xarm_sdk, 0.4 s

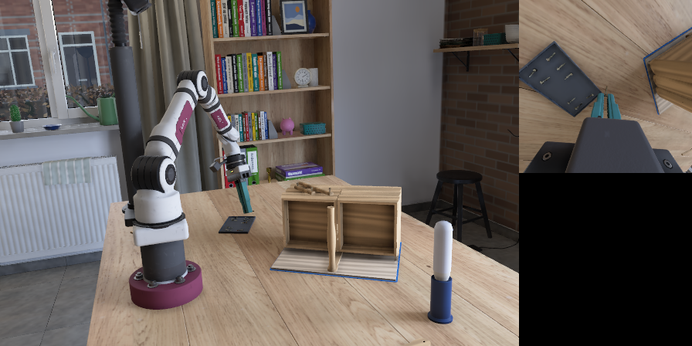R 279 313 74, 12 -30 -94, 36 -87 33, 6. Camera -18 -1036 523, 24 94 -23, 96 -26 -6
arm.set_servo_cartesian([278.7, 312.8, 73.6, 160.8, 0.2, 22.4])
arm.set_gripper_position(65)

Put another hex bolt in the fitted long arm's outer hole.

arm.set_servo_cartesian([289.8, 292.9, 91.8, 152.9, 6.7, 36.4])
arm.set_gripper_position(0)
